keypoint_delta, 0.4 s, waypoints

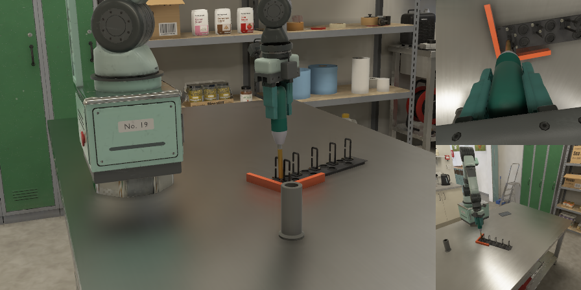R 128 270 1275, 4 100 3, 76 -5 65, 36. Camera 449, -1 26 97, 100 3 0

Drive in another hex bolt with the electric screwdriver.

R501502501508499506493499493
